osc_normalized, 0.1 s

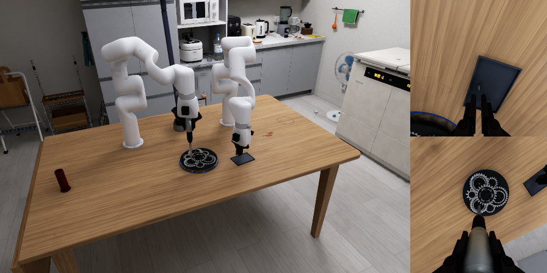R 422 -72 256, -1 0 -100, 55 84 -1, 34. L 465 196 51, 4 -8 -100, 91 41 0, 8. Camera 1560 -420 902, -80 30 -52, 37 93 -3

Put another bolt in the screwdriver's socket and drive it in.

[0.000, 0.000, 0.000, 0.000, 0.000, 0.000, 0.51, 0.001, 0.004, -0.018, 0.000, 0.000, 0.000, 0.80]
